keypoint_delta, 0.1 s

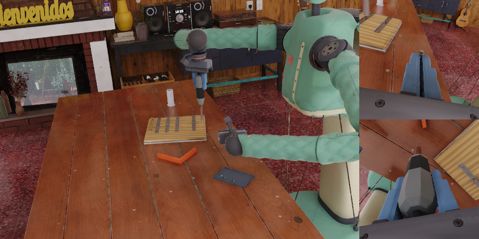R 45 582 1725, 0 100 0, -83 0 56, 34. L 156 751 1606, -2 14 99, 100 0 2, 2. Camera 1659, -3 39 92, 100 8 0

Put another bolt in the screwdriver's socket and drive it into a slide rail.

R538487469472500518528500480 L500500500495501500504501500
